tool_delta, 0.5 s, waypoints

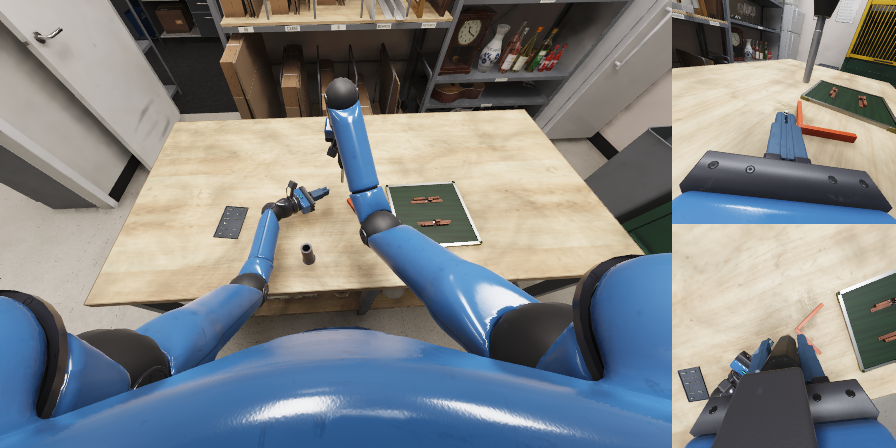R 22 496 584, 4 94 34, 99 -1 -12, 37. L -42 692 568, 83 13 54, 54 4 -84, 2. Base. Camera 773, 0 86 52, 100 0 0

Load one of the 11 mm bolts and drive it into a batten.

R494453497500500500490 L502502507500502496498 B500500500
